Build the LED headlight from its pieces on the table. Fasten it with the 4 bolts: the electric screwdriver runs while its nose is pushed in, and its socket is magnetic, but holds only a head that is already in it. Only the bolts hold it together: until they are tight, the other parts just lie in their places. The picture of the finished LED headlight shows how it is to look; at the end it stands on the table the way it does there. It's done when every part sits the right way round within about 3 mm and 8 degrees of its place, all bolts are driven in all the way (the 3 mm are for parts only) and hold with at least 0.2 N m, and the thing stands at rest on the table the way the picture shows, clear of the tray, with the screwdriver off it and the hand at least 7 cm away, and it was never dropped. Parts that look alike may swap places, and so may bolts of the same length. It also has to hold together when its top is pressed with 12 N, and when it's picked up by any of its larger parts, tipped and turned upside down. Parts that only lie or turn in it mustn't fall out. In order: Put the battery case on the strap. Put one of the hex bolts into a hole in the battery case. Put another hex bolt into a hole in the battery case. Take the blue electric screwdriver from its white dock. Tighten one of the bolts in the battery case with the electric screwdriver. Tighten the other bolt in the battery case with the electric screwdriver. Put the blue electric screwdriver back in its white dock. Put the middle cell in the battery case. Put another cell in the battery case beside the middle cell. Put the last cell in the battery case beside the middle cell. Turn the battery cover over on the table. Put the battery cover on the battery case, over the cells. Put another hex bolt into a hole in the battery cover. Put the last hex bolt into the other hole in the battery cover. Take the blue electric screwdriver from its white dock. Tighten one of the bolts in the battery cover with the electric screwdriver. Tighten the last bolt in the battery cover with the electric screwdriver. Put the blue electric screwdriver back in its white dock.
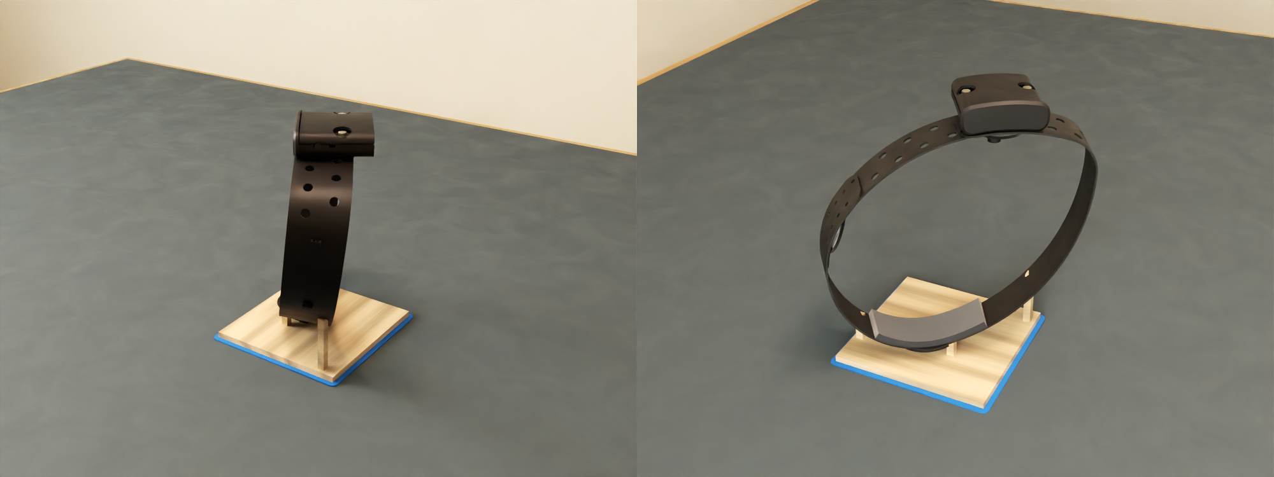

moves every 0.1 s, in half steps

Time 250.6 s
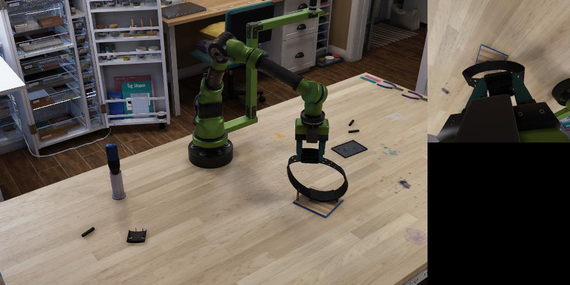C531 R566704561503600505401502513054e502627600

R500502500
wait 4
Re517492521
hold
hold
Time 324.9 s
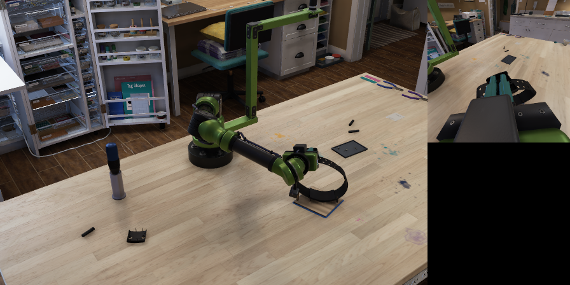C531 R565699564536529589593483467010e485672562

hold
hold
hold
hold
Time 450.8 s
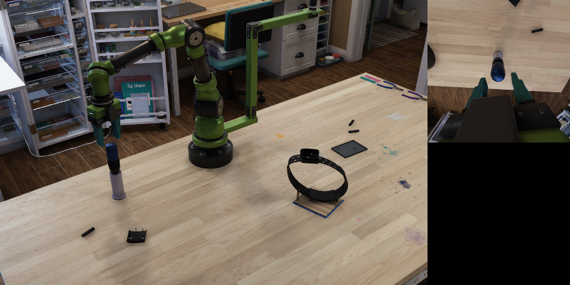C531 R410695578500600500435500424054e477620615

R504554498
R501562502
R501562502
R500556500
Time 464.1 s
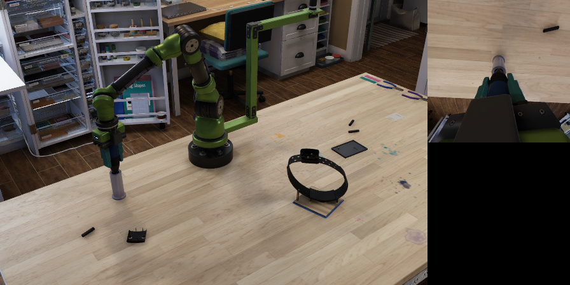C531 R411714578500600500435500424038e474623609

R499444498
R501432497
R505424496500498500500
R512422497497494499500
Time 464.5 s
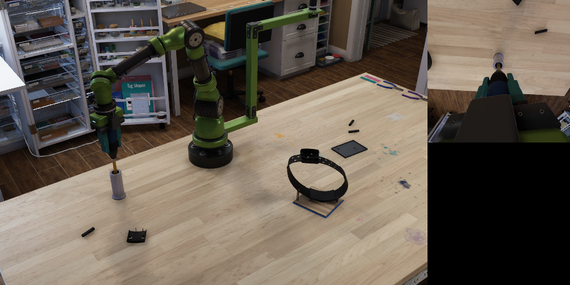C531 R412699578500600500436500423038e476621614

R526428494494484496500
R548436488490472494500
R568446481487462491500
R582454481484456490500
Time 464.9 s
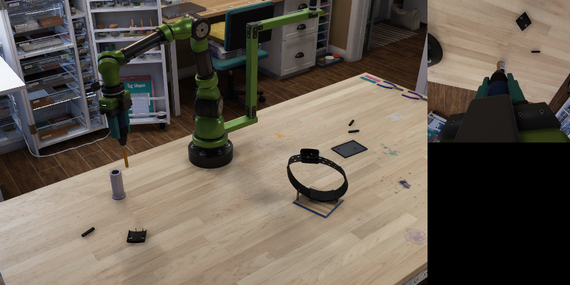C531 R423686575506600492455495411038e481618624

R590458484481452489500
R594460484480452490500
R595462485480456490500
R596460487480460490500
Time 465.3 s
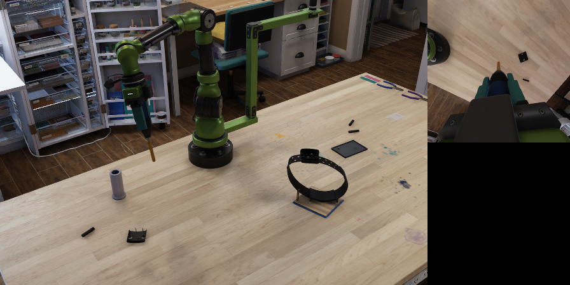C531 R444677572517597481487483402038e485616639

R596458487480462490500
R597456489480466492500
R598456491481470493500
R596456492482474495500
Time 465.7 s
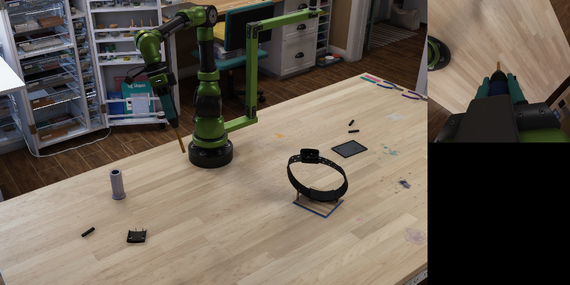C531 R465668569528592473510469405038e486618652

R593456491482478495500
R594456493482482495500
R593458495484484499500
R592462493487488500500
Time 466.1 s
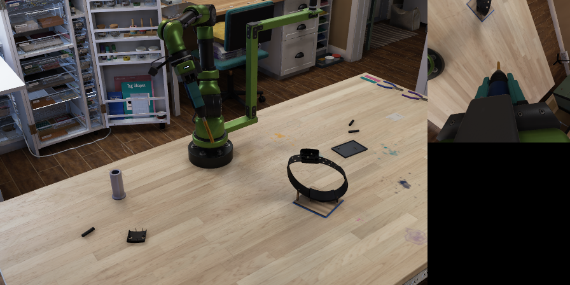C531 R486659568533588466522458412038e486620661

R594466493487490502500
R594470493489492505500
R596476492493492508500
R596482492498492510500
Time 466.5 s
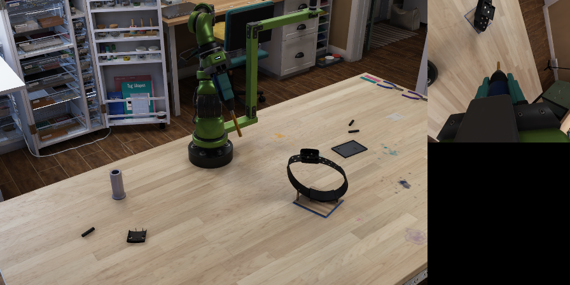C531 R507653566531587463529454416038e486621664

R596488492501490511500
R595496494502488513500
R596504496503486516500
R596510496507484519500
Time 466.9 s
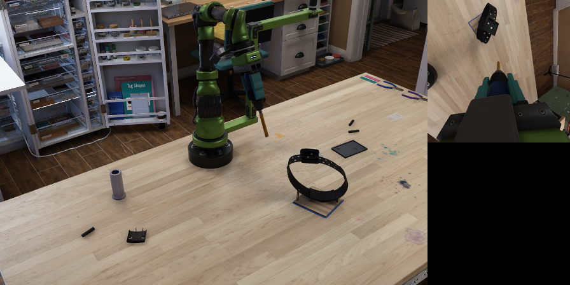C531 R528654565524592468542460419038e488619656

R594514497511480519500
R595522499514474520500
R592528498514472520500
R587532496517468521500
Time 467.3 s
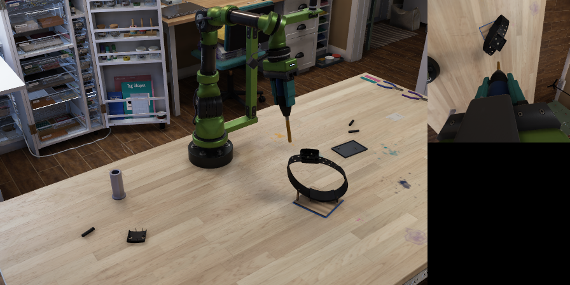C531 R548659564513597481563477426038e491616637

R580536495518466520500
R569538491519466517500
R557534488516470515500
R545526492512474512500
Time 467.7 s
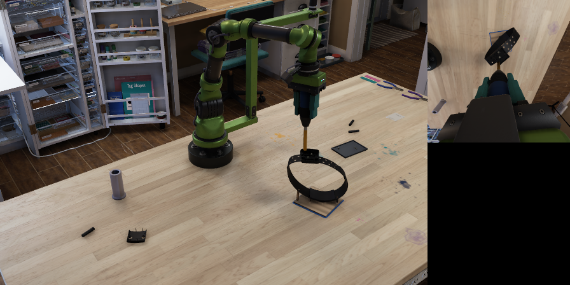C531 R562667562503600497581496441038e500620615

R534518497511480508500
R517508498
hold
hold
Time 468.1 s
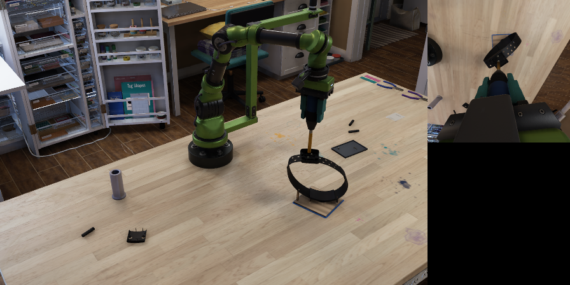C531 R566669562500600500585500447038e505623609

hold
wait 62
R500500500
R500506500501500502500
R499510498503500501500
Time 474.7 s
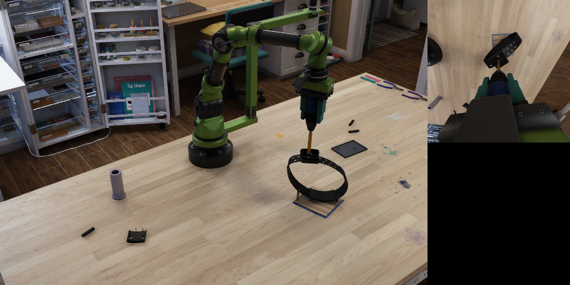C531 R565670562499600501584501446038e505623609

R499514498
R499512498
hold
hold
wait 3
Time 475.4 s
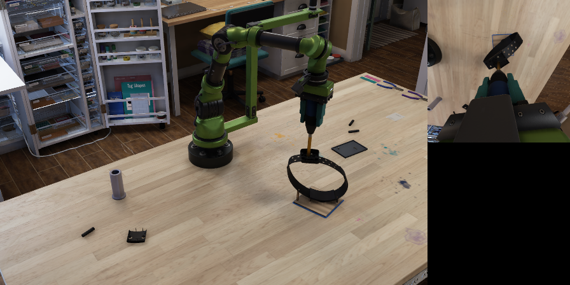C531 R565672562500600502584501446038e505623609

hold
R501500502498500501500
R500502504496500500500
R500502504
R499502503
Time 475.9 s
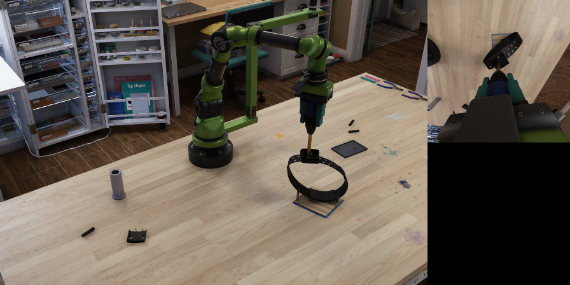C531 R565673562500600500584500446038e504623610

R500504500
R500506500
R500508500
R500510500
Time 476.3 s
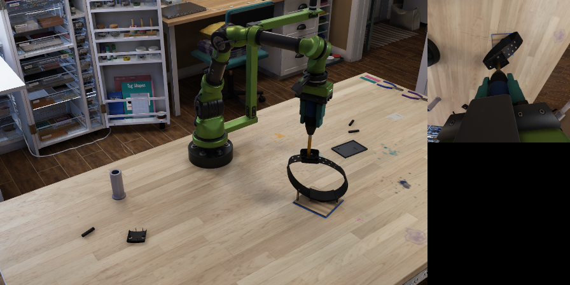C531 R565673562500600499584500446038e504623610

R500510500
R500510500
hold
R500510500
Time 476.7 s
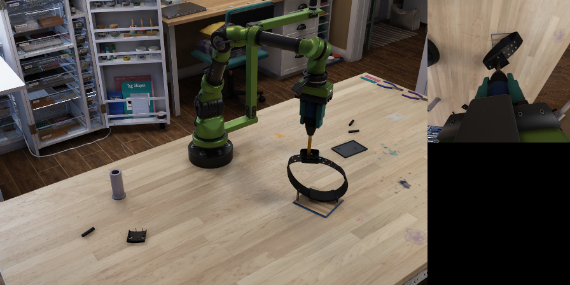C531 R565674562500600499584500446038e504623610

hold
hold
R500508500
hold
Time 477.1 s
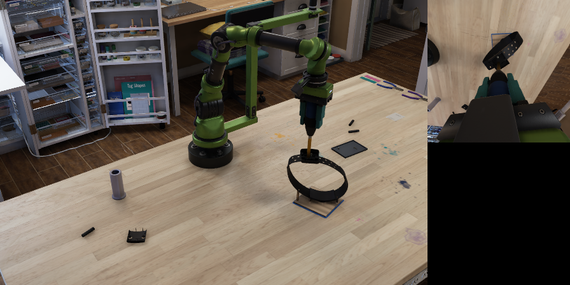C531 R565674562500600499584500446038e504623610

hold
R500508500
hold
R500508500
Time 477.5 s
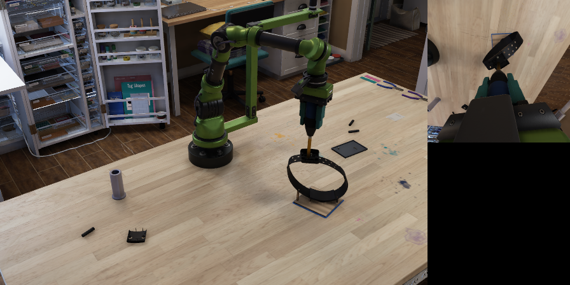C531 R565675562500600499584500446038e504623610

hold
R500508500
hold
R500508500
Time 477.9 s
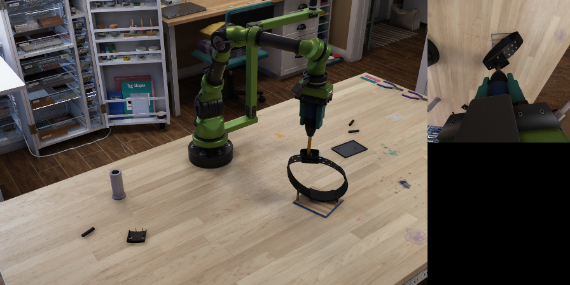C531 R565675562500600499584500446038e504623610

hold
hold
R500508500
hold
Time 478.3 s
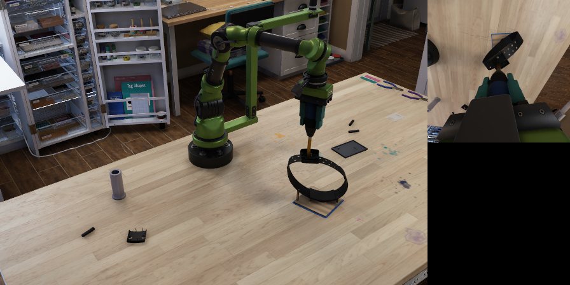C531 R565675562500600499584500446038e504623610

hold
R500508500
hold
hold
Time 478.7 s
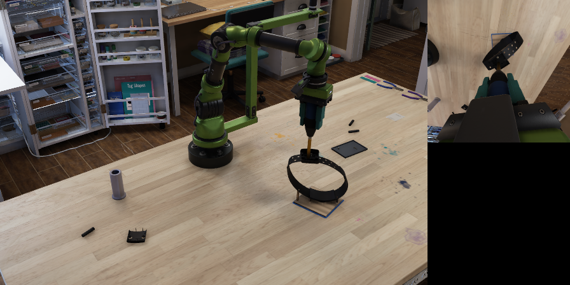C531 R565675562500600499584500446038e504623610

hold
R500508500
hold
hold
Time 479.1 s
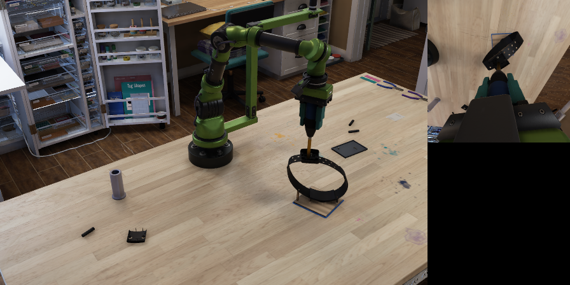C531 R565675562500600499584500446038e504623610

hold
hold
R500508500
hold
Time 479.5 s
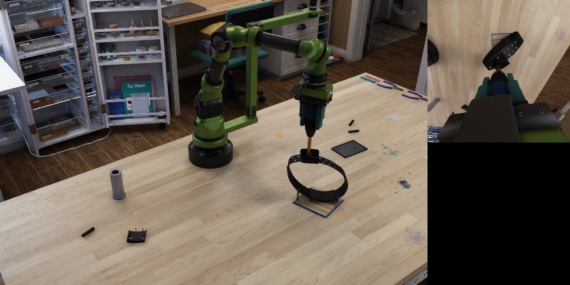C531 R565675562500600499584500446038e504623610

hold
hold
hold
R500508500
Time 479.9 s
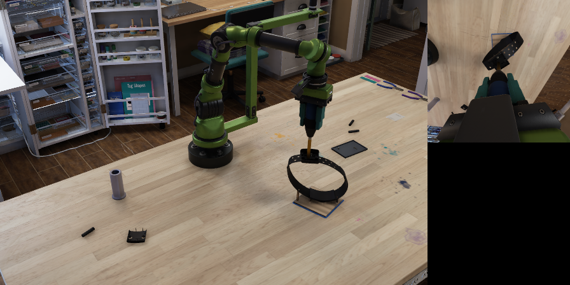C531 R565675562500600499585500447038e504623610

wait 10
Re512496521
Re512496521
hold
R500506500
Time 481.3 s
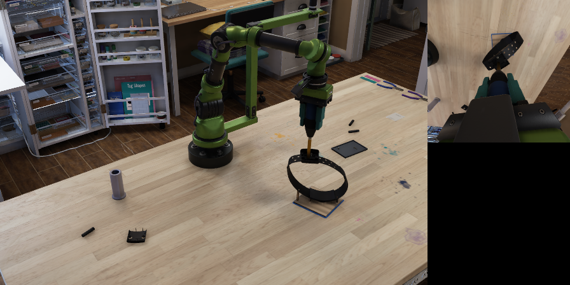C531 R565675562500600499584500446038e504623610

R499504498
R498502496504500498500
R496500495505500496500
R492500493507500492500
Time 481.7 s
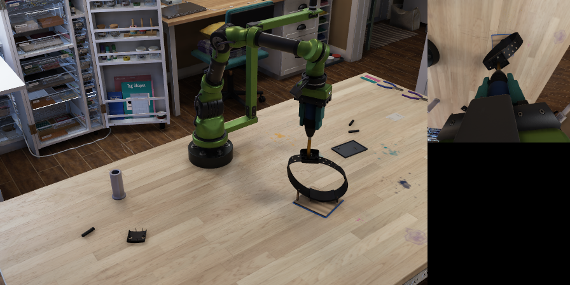C531 R565675562502600502585499447038e504623610

R488502488510500489500
R483504484514500482500
R480506481517500476500
R476508478519500475500
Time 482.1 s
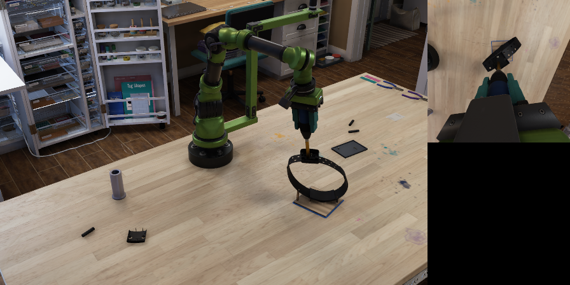C531 R561675558516598514584494446038e499623608

R476508478518500473500
R477508480517500474500
R481506483515500480500
R485502487510500484500
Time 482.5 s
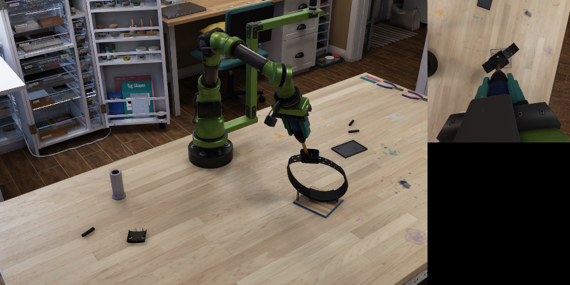C531 R556677554533591527583487445038e494624604

R489496492505500491500
R495492498502500495500
R500490500
hold
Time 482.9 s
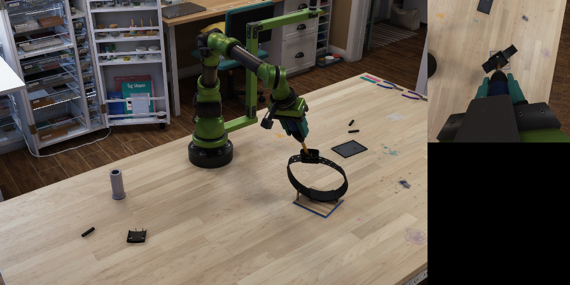C531 R555676553536589528582484445038e493624603

hold
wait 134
R500492500
R501482502499500503500
R508476507495500507500
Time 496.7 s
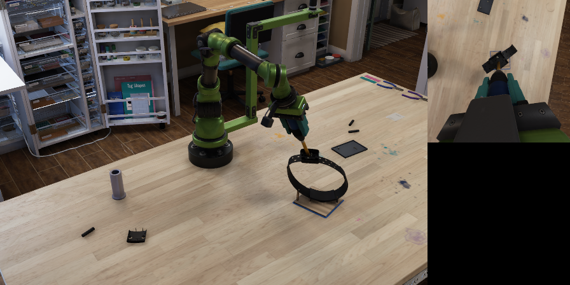C531 R555674554535589528582485445038e493624603

R517476516489500514500
R527478525484500521500
R535482532480500527500
R540486536478500528500
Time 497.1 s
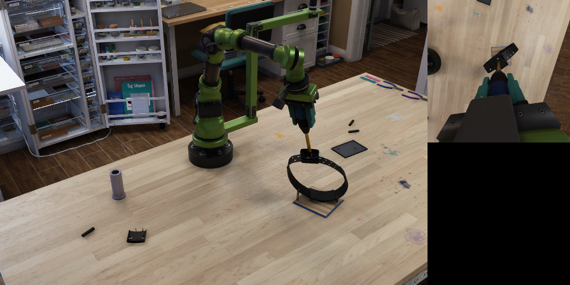C531 R561670559521596517584492447038e498623607

R539488535477502526500
R533492531480500523500
R523496525485500519500
R513498514491500513500
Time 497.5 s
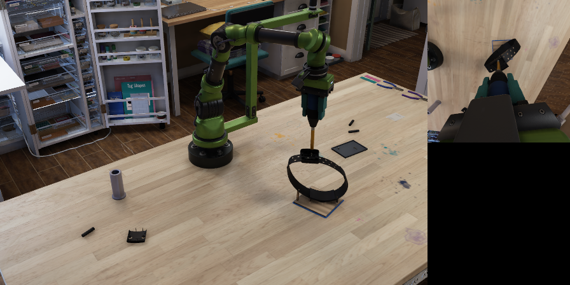C531 R568669565503600502585499447038e504623610

hold
hold
R500498500
hold
hold
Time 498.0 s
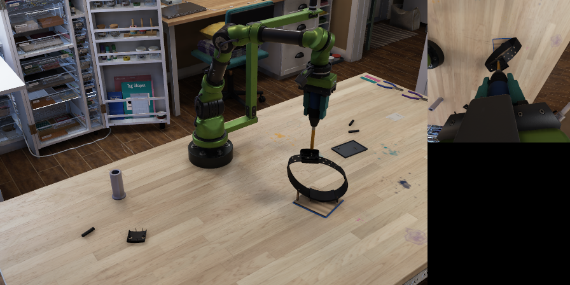C531 R568669566500600501585500447038e505623610

hold
R500498500498500501500
hold
hold
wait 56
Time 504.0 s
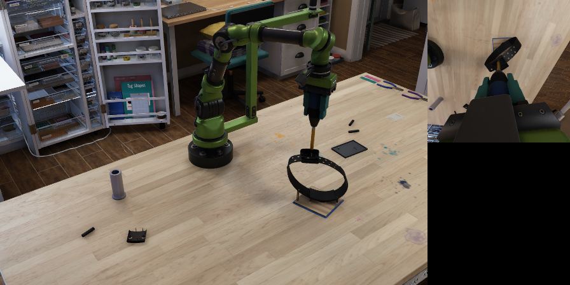C531 R568669566500600500585500447038e505623610

R499502503
R500506504
R499508503499500498500
R501510502
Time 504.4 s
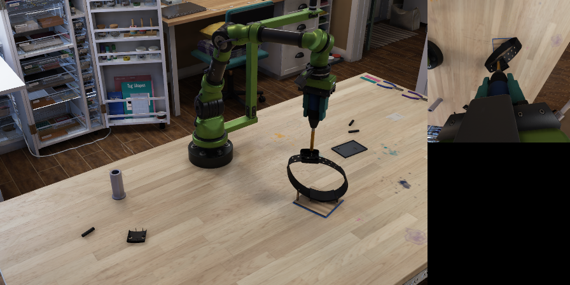C531 R568670566501600500585499447038e505622611

R501510502
R500508500
R499504498
hold
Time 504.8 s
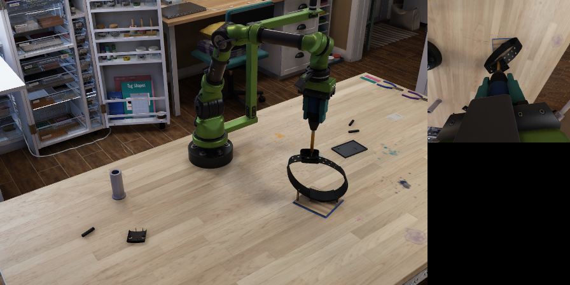C531 R568672567501600500585499447038e504622611

hold
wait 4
R500502500
R500504500
R500504500502500499500
